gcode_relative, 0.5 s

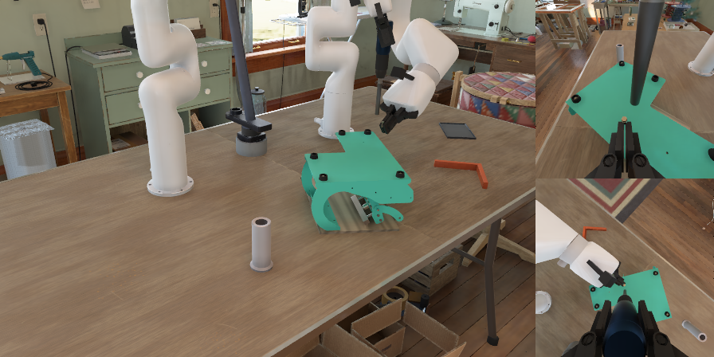R 451 37 423, 27 23 -94, 65 -76 0, 34. L 461 75 204, 3 -83 -56, -100 -4 0, 2. Camera 1173 -911 616, -69 58 -43, 64 77 0

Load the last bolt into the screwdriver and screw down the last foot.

T1 G91 G1 X2.0 Y-0.4 Z0.0 A0.0 B0.0 C0.0 S19.7
T2 G91 G1 X-0.9 Y-6.0 Z-4.2 A-0.8 B0.1 C-1.4 S0.0
